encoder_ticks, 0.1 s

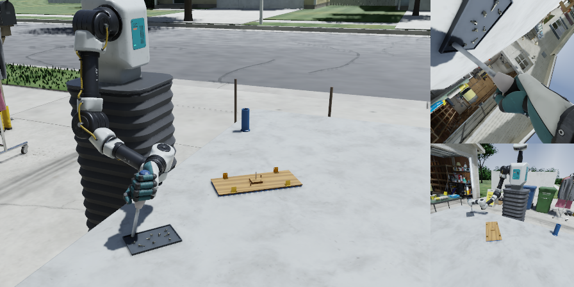R joints -1 17 73 -74 -73 2, 339 -534 162, -41 -91 10, 87 -42 -25, 0, tips 36 62 103, 20 35 71, 6 34 70, -9 30 65, -22 29 64. Torso joints 430. Base. Camera 995 -1367 692, -39 85 -35, 91 41 -1
2039,2237,2875,1205,1216,2070,0,36,62,103,20,35,71,6,34,70,-9,30,65,-22,29,64,430,0,0,2048

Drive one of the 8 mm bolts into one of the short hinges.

2092,2225,2825,1227,1136,2069,0,35,65,102,21,45,55,5,44,61,-11,44,53,-21,39,45,430,0,0,2048
